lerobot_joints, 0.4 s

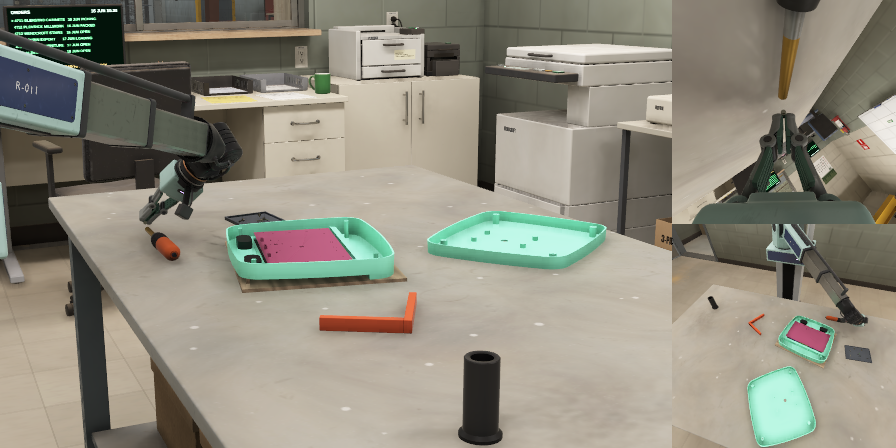R joints -44 74 174 174 50 -78 -55, 491 666 38, -50 57 -65, -83 -12 54, 2. Torso joints 675. Base. Camera 56 -1239 473, 40 89 -23, 91 -41 -1
{"j1.pos": -44.3, "j2.pos": 74.2, "j3.pos": 173.7, "j4.pos": 173.7, "j5.pos": 50.1, "j6.pos": -77.6, "j7.pos": -55.0, "grip.pos": 2, "t1.pos": 675.0, "forward.pos": 0.0, "left.pos": 0.0, "turn_left.pos": 0.0}

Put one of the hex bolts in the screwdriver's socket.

{"j1.pos": -44.1, "j2.pos": 73.5, "j3.pos": 173.1, "j4.pos": 173.1, "j5.pos": 50.4, "j6.pos": -77.1, "j7.pos": -55.5, "grip.pos": 0, "t1.pos": 675.0, "forward.pos": 0.0, "left.pos": 0.0, "turn_left.pos": 0.0}
